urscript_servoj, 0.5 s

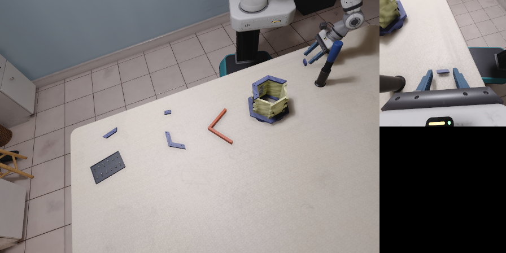R joints -45 44 107 -35 59 154, 447 228 41, 8 -60 -79, -99 -12 0, 51. Torso joints 455. Base. Camera 1335 -187 937, -51 -16 -85, -3 98 -17
servoj([-0.7770, 0.7748, 1.8655, -0.6045, 1.0310, 2.6807])
rq_move(138)
set_torso([0.455])
set_base([0.000, 0.000, 0.0000])

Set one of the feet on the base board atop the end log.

servoj([-0.7750, 0.8154, 1.8662, -0.6256, 0.9960, 2.7030])
